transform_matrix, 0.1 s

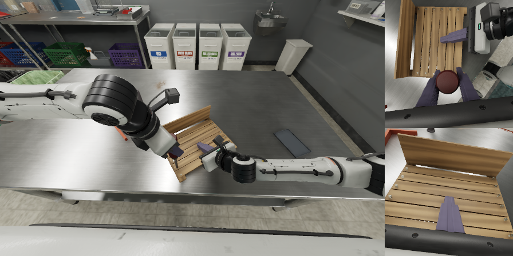R 456 -24 35, 66 43 -62, 55 -84 0, 0. L 359 66 173, 24 -24 -94, -72 -69 0, 37. Base. Head 2 51. Camera 145 2 543, 63 2 -78, 3 -100 0
right matrix: 0.516 0.546 0.660 0.456 0.338 -0.838 0.429 -0.024 0.787 0.001 -0.617 0.035; gripper: 0.000
left matrix: 0.652 -0.721 0.235 0.359 -0.678 -0.693 -0.245 0.066 0.340 0.000 -0.941 0.173; gripper: 0.037
base: 0.000 0.000 0.000
head: 0.029 0.888

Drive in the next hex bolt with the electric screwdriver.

right matrix: 0.526 0.544 0.654 0.456 0.341 -0.839 0.423 -0.026 0.779 0.001 -0.627 0.030
left matrix: 0.652 -0.720 0.237 0.360 -0.677 -0.694 -0.246 0.066 0.342 0.000 -0.940 0.165; gripper: 0.020
head: 0.031 0.888
